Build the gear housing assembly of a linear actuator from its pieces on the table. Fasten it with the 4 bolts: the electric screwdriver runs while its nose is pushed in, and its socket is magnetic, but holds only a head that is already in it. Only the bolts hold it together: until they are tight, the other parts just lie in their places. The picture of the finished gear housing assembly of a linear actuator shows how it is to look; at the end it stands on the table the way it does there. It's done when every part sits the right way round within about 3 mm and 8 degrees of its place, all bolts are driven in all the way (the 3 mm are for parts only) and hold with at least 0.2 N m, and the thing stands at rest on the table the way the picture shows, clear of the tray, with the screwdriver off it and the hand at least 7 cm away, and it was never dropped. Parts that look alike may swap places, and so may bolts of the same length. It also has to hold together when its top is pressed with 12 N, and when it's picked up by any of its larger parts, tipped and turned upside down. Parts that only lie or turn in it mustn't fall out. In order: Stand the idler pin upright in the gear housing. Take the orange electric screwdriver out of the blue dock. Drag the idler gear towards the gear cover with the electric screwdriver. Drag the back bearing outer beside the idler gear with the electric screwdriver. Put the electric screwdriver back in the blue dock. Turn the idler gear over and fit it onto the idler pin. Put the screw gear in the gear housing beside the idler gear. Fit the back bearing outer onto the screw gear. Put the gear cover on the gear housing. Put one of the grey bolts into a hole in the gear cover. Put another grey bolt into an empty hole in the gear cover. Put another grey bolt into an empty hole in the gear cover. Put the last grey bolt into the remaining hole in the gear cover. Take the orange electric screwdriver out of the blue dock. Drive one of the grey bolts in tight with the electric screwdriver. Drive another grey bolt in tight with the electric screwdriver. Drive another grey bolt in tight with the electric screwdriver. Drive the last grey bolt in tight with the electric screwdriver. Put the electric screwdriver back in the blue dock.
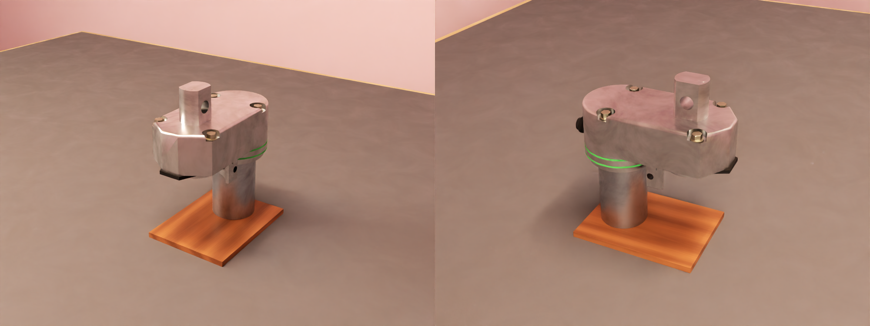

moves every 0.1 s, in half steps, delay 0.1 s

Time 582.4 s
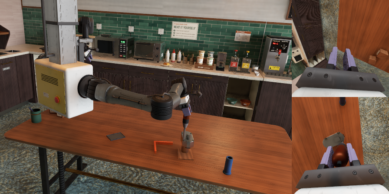C519 R574641587537592491473501404036e527604516 L393602758522582553468557425020e314606719

R497510499501500502500
R498512501499500503500
R498512501
hold
R497514499
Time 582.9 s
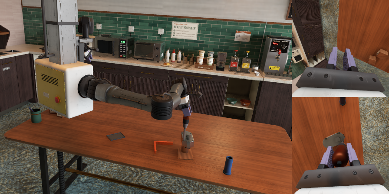C519 R574642588537593490473501404036e527604516 L393602758522582553468558425020e314606719

R497512499498500501500
R497512499
R497512499
hold
R497514499500500500500
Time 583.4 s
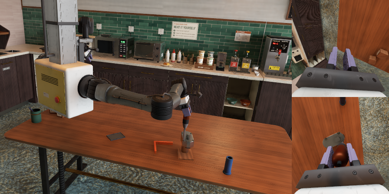C519 R574642588537592490473501404036e527604516 L393602758522582553468558425020e314606719

hold
hold
hold
hold
hold
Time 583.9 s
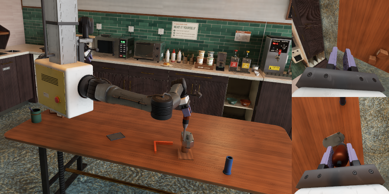C519 R574642588537592490473501404036e527604516 L393602758522582553468558425020e314606719

hold
R499512498499498503500
hold
R497512499
hold
